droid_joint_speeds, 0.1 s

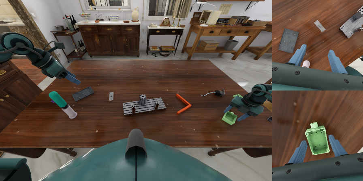R joints 70 76 -93 66 -86 69 39, 400 -599 38, -3 0 -100, -77 -64 3, 60. L joints 108 73 -101 106 -78 70 -13, 480 314 258, 30 -29 -91, -71 -71 -1, 60. Torso joints 375. Base. Head 0 45. Camera 111 0 545, 71 0 -71, 0 -100 0

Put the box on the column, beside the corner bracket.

[-0.09, -0.08, -0.02, -0.11, 0.04, -0.09, -0.04, 0.45, 0.00, 0.00, 0.00, 0.00, 0.00, 0.00, 0.00, 0.46, 0.000, 0.000, 0.000, 0.00, 0.00, 0.00]
